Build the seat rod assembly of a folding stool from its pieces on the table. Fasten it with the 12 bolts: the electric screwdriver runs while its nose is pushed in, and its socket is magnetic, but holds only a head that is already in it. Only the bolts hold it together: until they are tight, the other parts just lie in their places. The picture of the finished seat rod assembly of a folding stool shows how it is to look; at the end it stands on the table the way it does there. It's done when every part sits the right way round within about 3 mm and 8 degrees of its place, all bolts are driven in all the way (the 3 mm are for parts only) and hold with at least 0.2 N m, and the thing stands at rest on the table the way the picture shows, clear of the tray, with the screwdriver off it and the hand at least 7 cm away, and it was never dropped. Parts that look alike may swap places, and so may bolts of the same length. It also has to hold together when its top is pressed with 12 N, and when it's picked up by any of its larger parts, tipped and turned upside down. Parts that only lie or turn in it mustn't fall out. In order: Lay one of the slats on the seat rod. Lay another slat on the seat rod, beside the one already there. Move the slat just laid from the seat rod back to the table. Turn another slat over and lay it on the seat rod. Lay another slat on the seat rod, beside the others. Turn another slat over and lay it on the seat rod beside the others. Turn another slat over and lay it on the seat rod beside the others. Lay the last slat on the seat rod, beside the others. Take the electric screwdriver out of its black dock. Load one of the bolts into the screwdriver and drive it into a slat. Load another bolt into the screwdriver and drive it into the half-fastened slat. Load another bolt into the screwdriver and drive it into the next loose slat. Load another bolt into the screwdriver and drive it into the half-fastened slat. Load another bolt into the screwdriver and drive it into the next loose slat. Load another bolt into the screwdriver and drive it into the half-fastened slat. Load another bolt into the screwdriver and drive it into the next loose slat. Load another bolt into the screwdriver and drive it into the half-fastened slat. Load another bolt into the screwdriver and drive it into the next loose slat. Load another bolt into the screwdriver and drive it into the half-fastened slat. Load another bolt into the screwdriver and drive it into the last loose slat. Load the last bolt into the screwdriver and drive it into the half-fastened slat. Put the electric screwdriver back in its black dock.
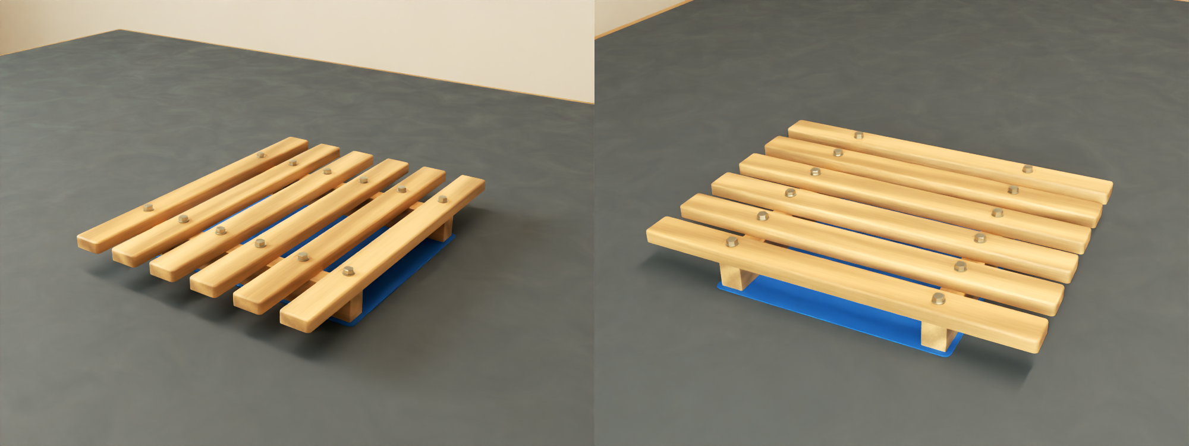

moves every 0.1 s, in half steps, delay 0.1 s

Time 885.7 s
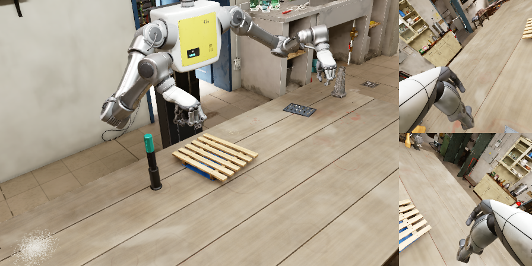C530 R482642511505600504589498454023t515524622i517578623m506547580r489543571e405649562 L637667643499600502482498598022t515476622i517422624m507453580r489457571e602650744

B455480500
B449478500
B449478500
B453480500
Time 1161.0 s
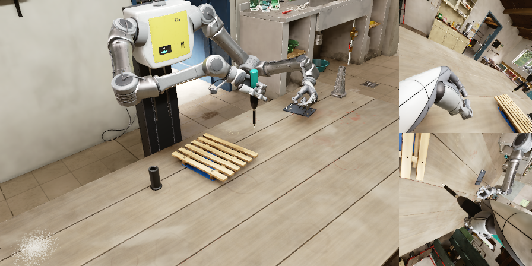C530 R552643560573537442540546579000t525580621i525583603m506548580r488546577e421626564 L604688630422543455447493585000t518461622i519438624m507453580r489457571e558671726

R443516463 L526508552522496469500
R443518463502502501500 L526510552521498468500
R443516463502504501500i500494498 L524510551519498470500
R441514462 L524510551521496471500
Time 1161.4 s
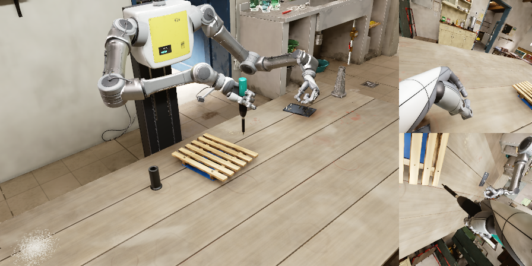C530 R540647551572537441541546579000t525580621i525583603m506548580r488546577e408625563 L611691642436567462443492582000t518461622i519438624m507453580r489457571e560669736

R439516461500502500500 L526508552522496469500
R439514461500504500500 L524508551522496469500
R443514463 L524510548519496470500
R444514462502502501500i499494498 L524510548521496468500
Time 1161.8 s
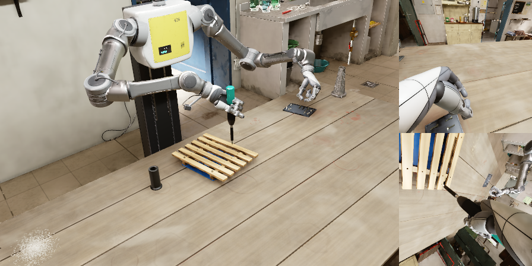C530 R529651544570537439543546578000t525581621i526583602m506548580r488546577e396624562 L617694652452583471439492579000t518461622i519438624m507453580r489457571e560666745

R444516462502504501500 L524510548522496469500
R449518465 L526510548522496469500
R456526469 L526512548521496471500e494502520
R470532476502502501500i500494498 L525512550519496470500
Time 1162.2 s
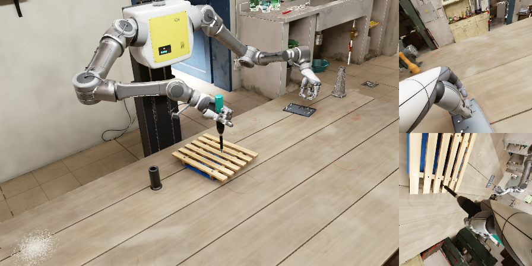C530 R516656534569537438544546577000t525581621i525583602m506548580r488546577e385621563 L625696665476596486435495576000t518461622i519438624m507453580r489457571e559665753

R484532487 L522518550519496470500
R494532498 L520528544519496474500
R496532502i500494498 L513540532515498481500
R499524502 L506542516
